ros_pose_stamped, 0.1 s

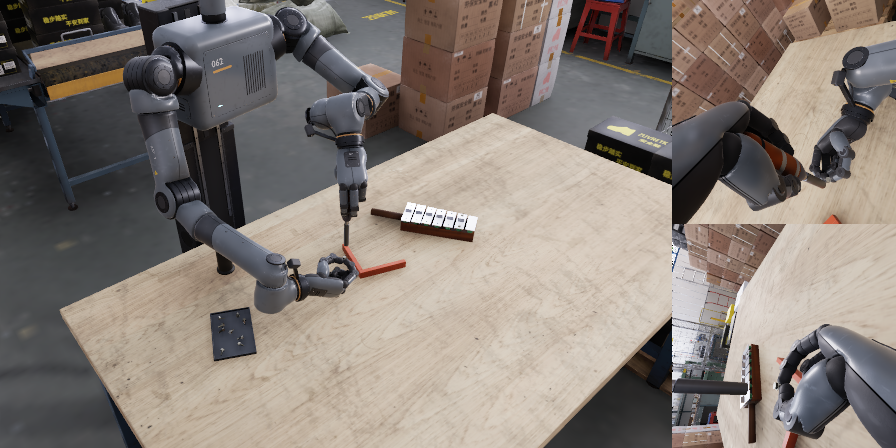R 548 -75 93, -32 94 9, 82 32 -48, 0, tips 18 41 107, 25 54 109, 6 44 67, -13 42 59. L 547 -65 247, -1 2 -100, -76 66 2, 21, tips 16 -27 123, 25 -65 124, 6 -65 125, -14 -43 56. Base. Camera 1245 -891 991, -53 60 -59, 75 66 -1
right_pose: {position: {x: 0.5484, y: -0.0746, z: 0.0932}, orientation: {x: -0.517, y: -0.436, z: -0.268, w: 0.686}}
right_gripper: {position: 0.0000}
right_thumb: {thumb_x: 0.0178, thumb_y: 0.0406, thumb_z: 0.1067}
right_index: {index_x: 0.0245, index_y: 0.0536, index_z: 0.1085}
right_middle: {middle_x: 0.0056, middle_y: 0.0437, middle_z: 0.0665}
right_ring: {ring_x: -0.0134, ring_y: 0.0416, ring_z: 0.0586}
left_pose: {position: {x: 0.5472, y: -0.0650, z: 0.2467}, orientation: {x: 0.415, y: -0.910, z: -0.011, w: 0.001}}
left_gripper: {position: 0.0215}
left_thumb: {thumb_x: 0.0164, thumb_y: -0.0269, thumb_z: 0.1232}
left_index: {index_x: 0.0252, index_y: -0.0649, index_z: 0.1239}
left_middle: {middle_x: 0.0056, middle_y: -0.0649, middle_z: 0.1247}
left_ring: {ring_x: -0.0135, ring_y: -0.0426, ring_z: 0.0565}
base: {forward: 0.0000, left: 0.0000, turn_left: 0.000}

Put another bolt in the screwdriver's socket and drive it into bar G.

right_pose: {position: {x: 0.5482, y: -0.0746, z: 0.0934}, orientation: {x: -0.517, y: -0.436, z: -0.268, w: 0.686}}
right_thumb: {thumb_x: 0.0187, thumb_y: 0.0432, thumb_z: 0.1057}
right_index: {index_x: 0.0247, index_y: 0.0512, index_z: 0.1066}
right_middle: {middle_x: 0.0056, middle_y: 0.0437, middle_z: 0.0664}
right_ring: {ring_x: -0.0133, ring_y: 0.0417, ring_z: 0.0594}
left_pose: {position: {x: 0.5475, y: -0.0660, z: 0.2460}, orientation: {x: 0.415, y: -0.910, z: -0.011, w: 0.001}}
left_gripper: {position: 0.0064}
left_thumb: {thumb_x: 0.0204, thumb_y: -0.0587, thumb_z: 0.1111}
left_index: {index_x: 0.0242, index_y: -0.0502, index_z: 0.1190}
left_middle: {middle_x: 0.0056, middle_y: -0.0499, middle_z: 0.1187}
left_ring: {ring_x: -0.0134, ring_y: -0.0423, ring_z: 0.0568}
